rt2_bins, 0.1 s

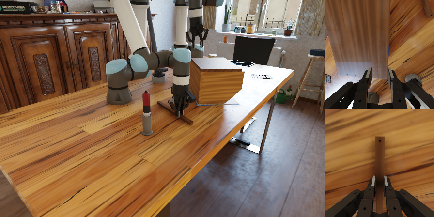R 466 -375 36, 0 0 -100, -27 -96 -1, 16. L 325 -20 303, 10 8 -99, -71 -69 -13, 35. Camera 989 -1130 489, -58 69 -43, 76 64 1

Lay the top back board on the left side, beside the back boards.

0 128 132 137 132 126 128 255 131 131 132 119 134 127 150
